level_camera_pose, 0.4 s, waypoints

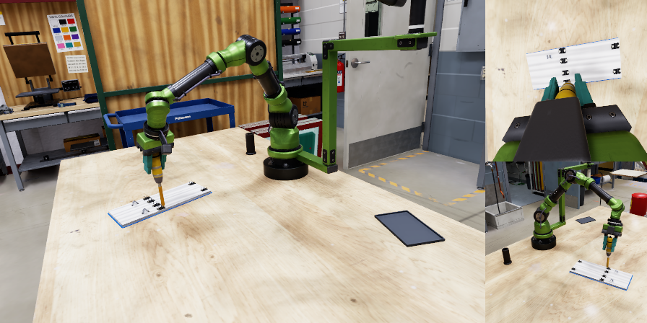R -296 329 949, -27 91 32, 76 0 66, 34. Camera 473, -3 33 94, 100 8 0
R426582487473591532576500566034

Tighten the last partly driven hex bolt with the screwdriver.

R426583487473591532576500565000
